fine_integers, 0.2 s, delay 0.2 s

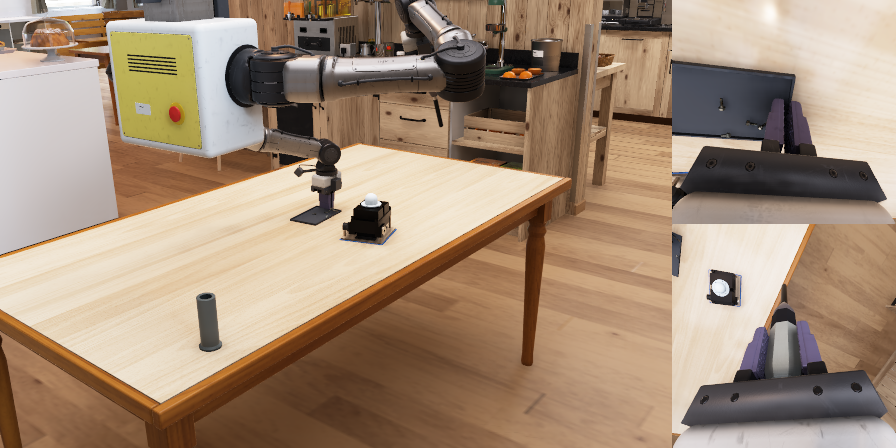R 506 -330 489, 42 0 -91, 52 -82 24, 30. L 625 99 20, 0 5 -100, 100 0 0, 6. Base. Camera -1072 -1215 733, 75 57 -34, 59 -80 -3
50632,-33042,48909,28095,8852,6250,3047,62545,9936,1989,-22003,-22009,-544,614,0,0,0

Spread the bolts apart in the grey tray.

50634,-33058,49002,28087,8848,6277,0,62084,9979,2935,-22000,-22008,-562,695,3,0,2
